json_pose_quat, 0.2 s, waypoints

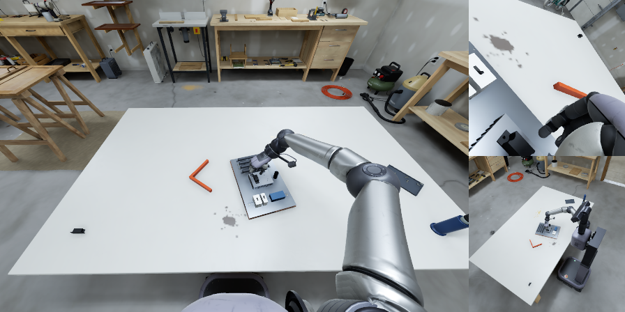R 525 -99 839, -2 2 -100, -26 97 2, 15, tips 12 20 104, 12 59 105, 5 37 62, -8 34 55. Base. Head 0 50. Camera 129 -2 1426, 65 0 -76, 0 -100 0
{"arm": {"position": [0.525, -0.099, 0.839], "rotation": [0.006, 0.129, -0.992, -0.011], "gripper": 0.015, "thumb": [0.012, 0.020, 0.104], "index": [0.012, 0.059, 0.105], "middle": [0.005, 0.037, 0.062], "ring": [-0.008, 0.034, 0.055]}, "base": [0.000, 0.000, 0.000], "head": [-0.001, 0.866]}

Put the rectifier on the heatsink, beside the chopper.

{"arm": {"position": [0.535, -0.095, 0.864], "thumb": [0.012, 0.020, 0.105]}}
